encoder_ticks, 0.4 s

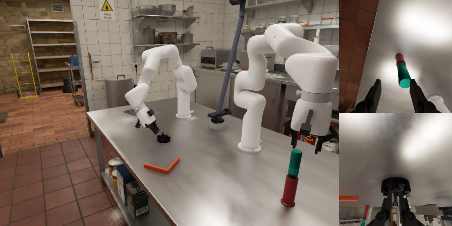R joints 3 25 18 118 35 55 49, 453 -64 64, -37 48 -80, -80 -60 1, 13. L joints 2 0 -61 112 1 68 -39, 303 737 254, 0 0 -100, 34 -94 0, 56. Camera 1022 1076 584, -48 -82 -31, -86 51 -2
2083,2335,2254,3392,2443,2678,2608,13,2072,2052,1349,3327,2055,2818,1599,56

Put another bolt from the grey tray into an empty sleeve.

2085,2339,2254,3391,2443,2674,2608,0,2072,2052,1349,3327,2055,2818,1599,56
